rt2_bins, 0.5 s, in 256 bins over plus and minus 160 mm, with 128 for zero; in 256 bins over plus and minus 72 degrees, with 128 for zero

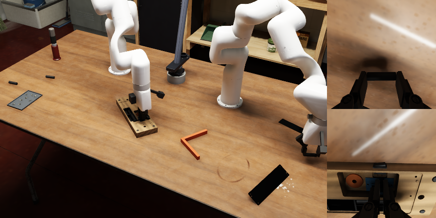R 410 36 45, 0 -1 -100, 59 81 -1, 5. L 297 760 51, 0 0 -100, 38 -92 0, 48. Camera 1548 773 1049, -71 -39 -58, -48 88 0

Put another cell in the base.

0 128 128 128 128 128 128 198 128 128 128 128 128 128 134
